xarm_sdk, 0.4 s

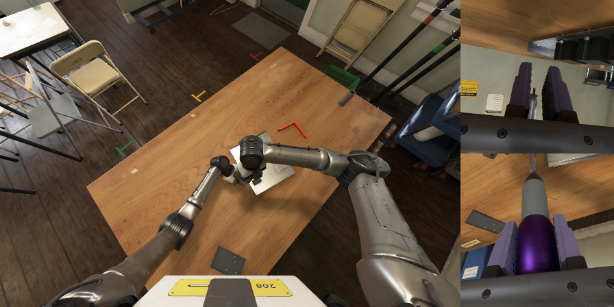R 357 -86 274, -22 -12 -97, 48 -88 0, 36. L 369 -66 71, -40 -67 -62, 86 -51 0, 16. Base. Head 0 69. Camera 216 0 882, 36 0 -93, 0 -100 0
right.set_servo_cartesian([357.0, -85.7, 274.0, -179.8, 14.6, 28.7])
right.set_gripper_position(325)
left.set_servo_cartesian([369.0, -66.4, 70.5, 180.0, 51.5, 59.5])
left.set_gripper_position(145)
base.move(0.0, 0.0, 0.0)
head.move(0.1, 68.8)

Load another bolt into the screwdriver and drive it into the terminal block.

right.set_servo_cartesian([349.7, -93.5, 280.1, -179.8, 14.6, 28.7])
right.set_gripper_position(1)
left.set_servo_cartesian([374.8, -47.5, 71.6, 179.7, 50.9, 58.8])
left.set_gripper_position(73)
